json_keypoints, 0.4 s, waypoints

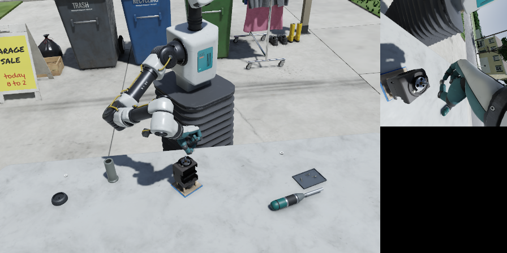R 404 -302 945, 34 25 -91, -57 82 1, 4, tips 17 33 107, 18 59 108, 6 45 65, -10 42 58, -21 41 53. Base. Camera 1217 -833 1750, -69 44 -58, 57 82 -6
{"arm": {"points": [363.9, -331.5, 1053.8, 410.9, -311.4, 944.6, 397.3, -291.9, 944.9], "thumb": [17.2, 33.0, 106.6], "index": [18.2, 58.8, 107.8], "middle": [6.2, 44.7, 65.2], "ring": [-10.0, 42.0, 58.1], "little": [-21.5, 40.8, 52.9]}, "base": [0.0, 0.0, 0.000]}

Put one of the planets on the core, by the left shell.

{"arm": {"points": [372.5, -349.8, 1046.9, 419.6, -329.1, 937.9, 408.3, -312.5, 938.1], "thumb": [16.9, 35.8, 104.6], "index": [18.9, 56.1, 106.5], "middle": [6.2, 43.7, 66.6], "ring": [-9.5, 40.5, 59.1], "little": [-21.1, 40.7, 53.2]}, "base": [0.4, 0.1, -0.001]}
